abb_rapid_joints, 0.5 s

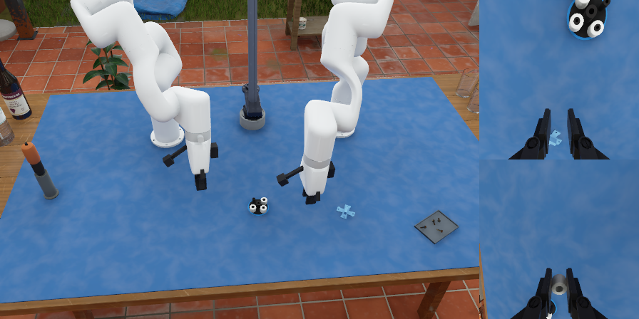R joints 67 -25 -49 160 -54 31 -35, 385 -204 101, 28 -2 -96, -95 -16 -28, 20. L joints 63 10 -35 132 9 40 -64, 459 125 91, 1 0 -100, -100 -9 -1, 24. Camera 1237 -154 1045, -70 6 -71, 8 100 0
T_ROB_R: MoveAbsJ [67.4,-24.5,-49.1,160.5,-53.8,31.3,-34.5], vmax, fine, tool0;
T_ROB_R: g_MoveTo 19.7;
T_ROB_L: MoveAbsJ [62.6,9.7,-35.5,132.4,8.8,39.6,-64.1], vmax, fine, tool0;
T_ROB_L: g_MoveTo 23.6;

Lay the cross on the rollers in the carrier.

T_ROB_R: MoveAbsJ [62.7,-14.8,-26.7,159.8,-63.4,26.3,26.3], vmax, fine, tool0;
T_ROB_R: g_MoveTo 0.0;
T_ROB_L: MoveAbsJ [60.0,5.3,-42.2,137.5,5.6,38.3,-36.8], vmax, fine, tool0;
